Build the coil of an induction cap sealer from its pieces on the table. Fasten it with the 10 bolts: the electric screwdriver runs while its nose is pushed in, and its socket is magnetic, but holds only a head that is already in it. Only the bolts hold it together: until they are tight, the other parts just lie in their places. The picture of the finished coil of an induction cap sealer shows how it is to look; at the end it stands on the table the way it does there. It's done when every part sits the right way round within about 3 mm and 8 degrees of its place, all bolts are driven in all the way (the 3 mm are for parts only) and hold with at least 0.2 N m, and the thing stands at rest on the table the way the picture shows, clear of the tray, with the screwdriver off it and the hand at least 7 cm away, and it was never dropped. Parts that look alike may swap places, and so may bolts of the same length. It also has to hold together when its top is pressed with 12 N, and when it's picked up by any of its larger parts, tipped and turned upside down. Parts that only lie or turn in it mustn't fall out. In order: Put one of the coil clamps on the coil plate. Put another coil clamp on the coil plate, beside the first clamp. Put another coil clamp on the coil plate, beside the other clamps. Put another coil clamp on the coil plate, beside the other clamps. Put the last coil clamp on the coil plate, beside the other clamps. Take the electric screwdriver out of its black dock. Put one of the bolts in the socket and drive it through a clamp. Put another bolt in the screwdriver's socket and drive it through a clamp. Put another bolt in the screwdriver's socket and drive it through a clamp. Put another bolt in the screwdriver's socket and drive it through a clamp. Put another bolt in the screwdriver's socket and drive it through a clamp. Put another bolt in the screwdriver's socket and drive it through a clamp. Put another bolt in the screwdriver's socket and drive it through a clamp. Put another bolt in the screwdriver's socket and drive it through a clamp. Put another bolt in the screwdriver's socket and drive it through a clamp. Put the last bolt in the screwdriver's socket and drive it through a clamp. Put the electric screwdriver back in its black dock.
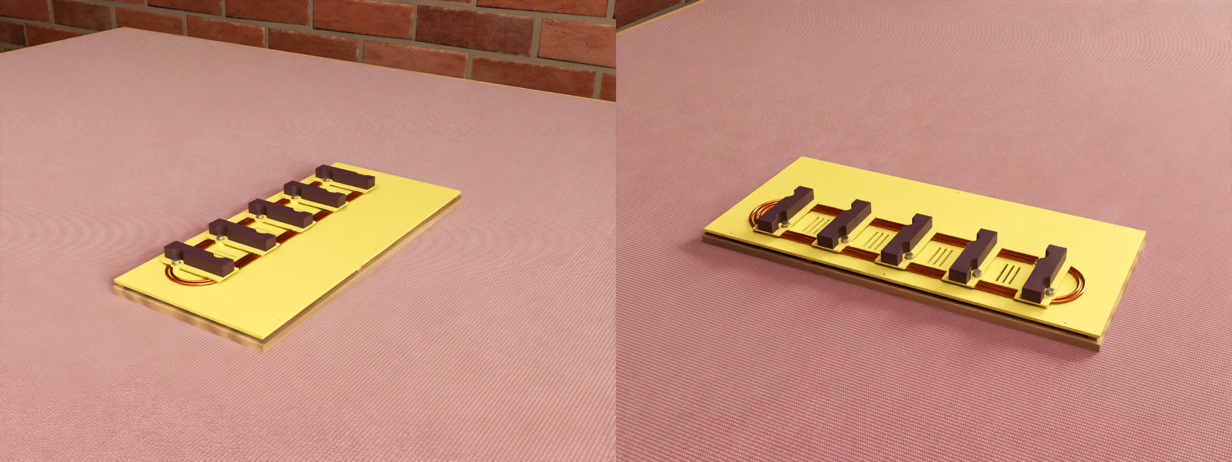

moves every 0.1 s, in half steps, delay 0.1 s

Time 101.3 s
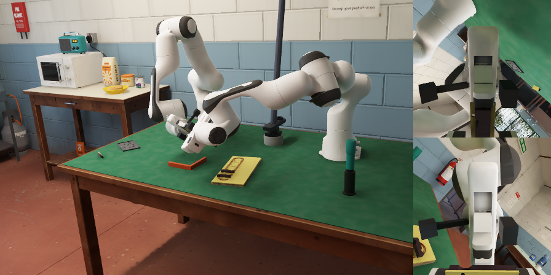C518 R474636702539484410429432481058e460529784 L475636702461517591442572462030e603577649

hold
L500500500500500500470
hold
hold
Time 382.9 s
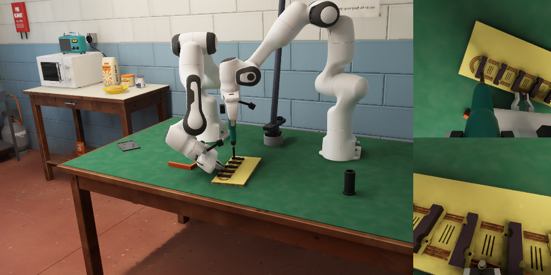C518 R507677686580559493491500400002e483546752 L521635713501600500502500400034e620520715

L501508499
hold
L501508501
hold
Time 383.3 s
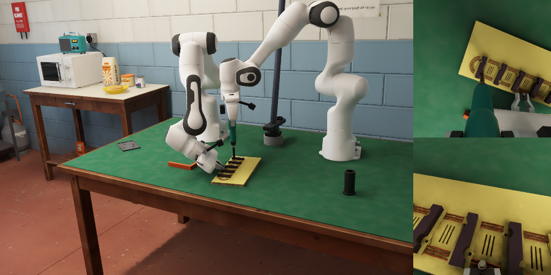C518 R507677686580559493491500400002e483546752 L521635713501600501502501400034e620520715

hold
L500506500
hold
hold
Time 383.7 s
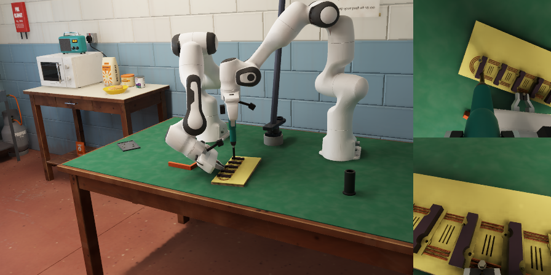C518 R507677686580559493491500400002e483546752 L521635714501600500502500400034e620520715

hold
hold
L501508499
hold
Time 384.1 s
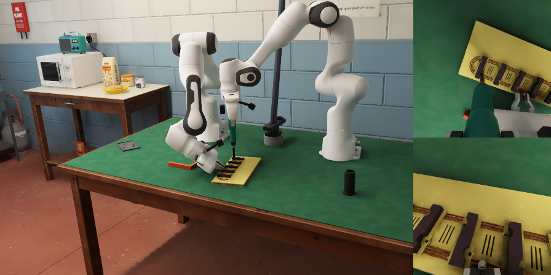C518 R507677686580559493491500400002e483546752 L521635713501600500502500400034e620521715

hold
hold
hold
hold
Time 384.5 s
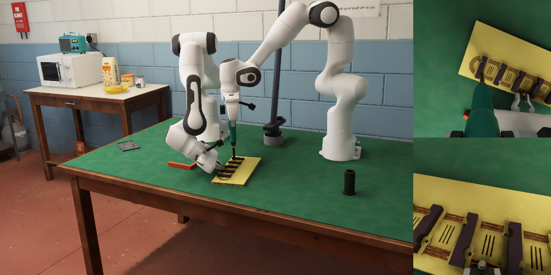C518 R507677686580559493491500400002e483546752 L521636713501600501503501400034e620521715

hold
hold
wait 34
L501496501
L500480500
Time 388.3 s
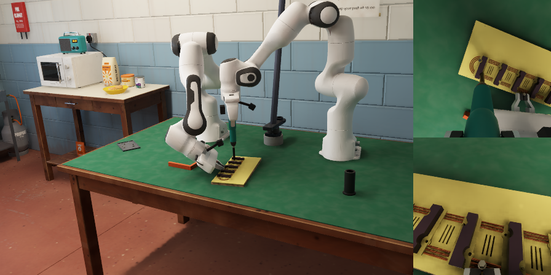C518 R507677686580559493491500400002e483546752 L521636713501600501502501400034e620521715

L497466497
L492454494
L489462494500498500500
L492482494500496500500
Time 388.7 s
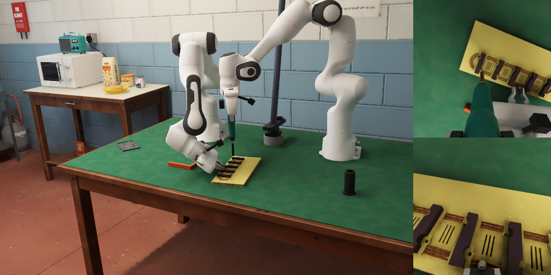C518 R507677686580559493491500400002e483546752 L520628713500600500502500400034e623520717

R499490501 L490490493500494500500
R499472501 L487488493500494500500
R493458507500502497500 L485484490500492500500
R488454517499504493500 L483484488500490500500
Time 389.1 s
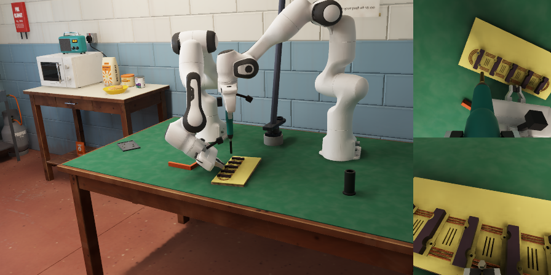C518 R507673687580559492491500400002e483544753 L517626711500600500507500400034e623520717

R484464521497508486500 L482482487500486500500
R483476519495510477500 L480480485500486500500
R481488521495510472500 L479480484500484500500
R480490522495512469500 L478482483500482500500
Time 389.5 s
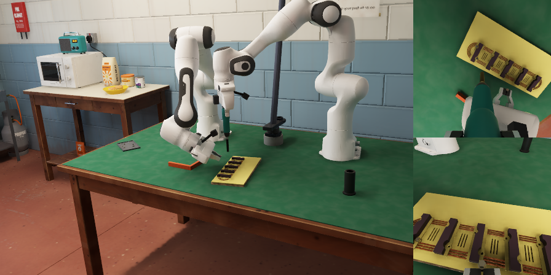C518 R504667690585551487485499401002e480540758 L514622709500600500515500401034e621520715

R481492524496512470500 L475480480500480500500
R481492521495512472500 L474476478500478500500
R483492517496508479500 L471472478501476501500
R484494515497504486500 L468472478500476500500
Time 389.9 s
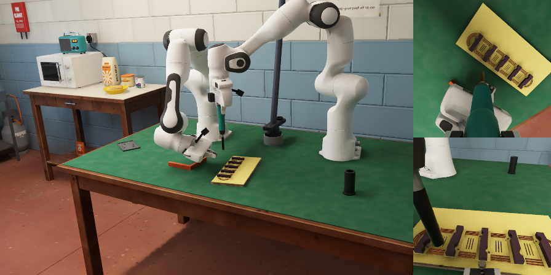C518 R499665696592530476475499403002e472542758 L508618704500600500533500406034e619521712

R490496510499502493500 L468472478500478500500
L471476481500480500500
L473482481499482501500
L476494484500488500500
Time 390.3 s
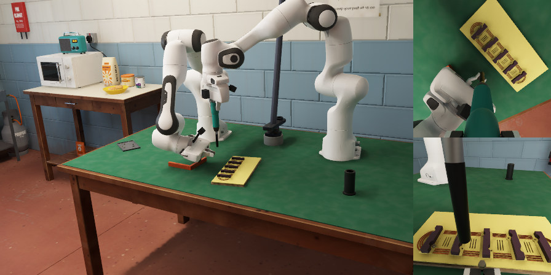C518 R498664697593525474474499404002e470543758 L501612699500600500548500412034e615522709

L483510488
L492524494501498501500
L499520499
hold
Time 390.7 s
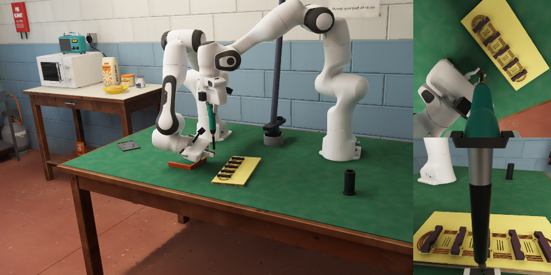C518 R498664697593525475474499403002e470543758 L499615697500600501552500415034e611524707

hold
hold
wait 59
R500498503500504500500
R500498503500506500500
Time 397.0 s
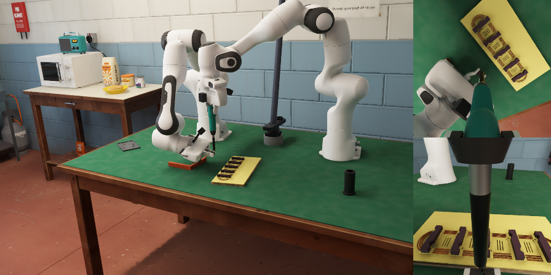C518 R498664697593525475474499403002e470543758 L499616697500600501552501414034e611524706

R499496501
R499496501
R500494500
R501496501
